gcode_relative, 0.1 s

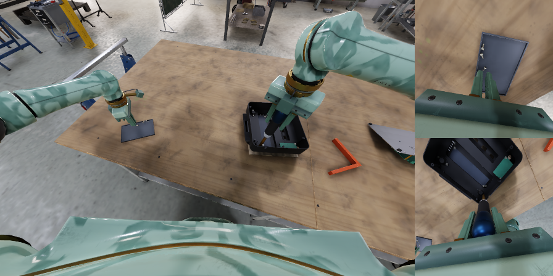R 432 -190 211, -1 0 -100, -61 -79 1, 35. L 546 366 34, 0 1 -100, -95 -30 0, 8. Base. Head 3 58. Camera 161 3 536, 53 2 -85, 5 -100 0

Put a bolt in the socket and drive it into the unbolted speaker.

T1 G91 G1 X-1.0 Y-0.2 Z-2.9 A0.0 B0.0 C0.0 S25.3
T2 G91 G1 X0.0 Y0.0 Z0.0 A0.0 B0.0 C0.0 S8.9
